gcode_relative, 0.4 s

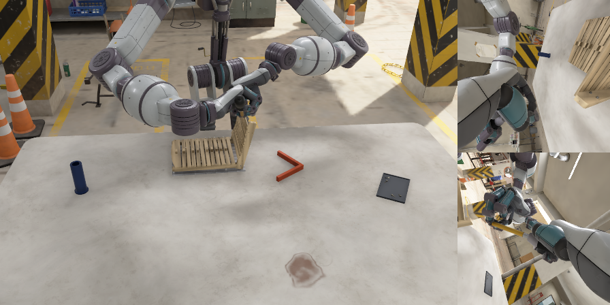R 686 -204 335, 32 81 -50, -49 59 64, 0, tips 86 117 98, 31 58 100, 7 49 87. L 564 -205 267, 62 -37 -69, 43 90 -11, 0, tips 25 -50 133, 28 -66 135, 9 -55 83. Base. Camera 1711 -815 966, -75 37 -54, 44 90 0

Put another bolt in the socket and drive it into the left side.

T2 G91 G1 X-0.1 Y-0.3 Z1.7 A5.0 B8.6 C0.2 S0.1
